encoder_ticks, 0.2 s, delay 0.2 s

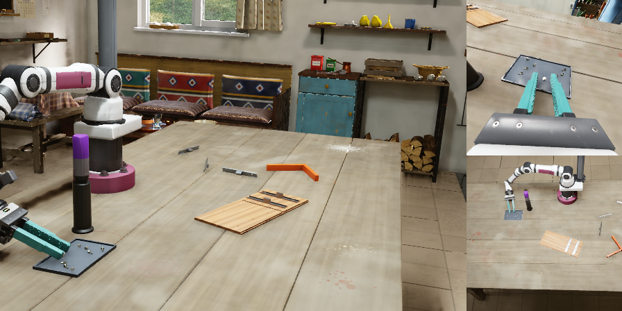R joints 97 79 61 32 97 8, 159 -461 779, 89 16 -43, 19 -98 2, 26. Camera 752 -1339 1242, -26 93 -25, 96 28 4
3146,2945,2745,2409,3151,2137,26

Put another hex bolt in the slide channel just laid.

3067,2771,2900,2367,2871,2121,26
